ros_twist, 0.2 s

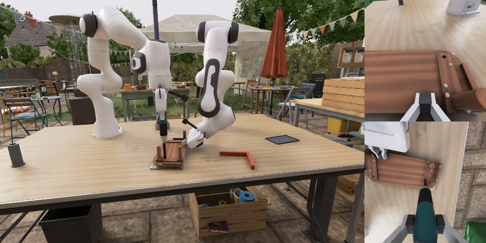R 544 -13 215, 0 1 -100, 100 -6 0, 31. L 394 94 34, -21 -83 -52, -97 24 -1, 0. Camera 1301 -38 380, -96 13 -25, 14 99 -3

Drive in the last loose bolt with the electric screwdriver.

right_twist: {linear: {x: 0.000, y: 0.000, z: 0.000}, angular: {x: 0.00, y: 0.00, z: 0.00}}
right_gripper: {position: 0.022}
left_twist: {linear: {x: 0.000, y: 0.000, z: 0.000}, angular: {x: 0.00, y: 0.00, z: 0.00}}
left_gripper: {position: 0.000}
